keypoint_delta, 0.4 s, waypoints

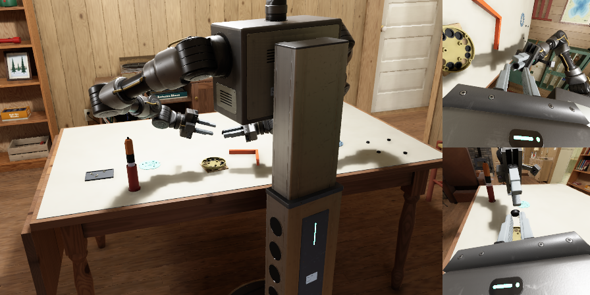R 4 597 1550, -98 17 -3, -7 -26 96, 15. L -56 574 1548, 93 33 16, 34 -94 -5, 26. Base. Camera 1509, -1 39 92, 100 3 0

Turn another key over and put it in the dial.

R500500500500499505501501496 L534511505501501501501501501 B500500500
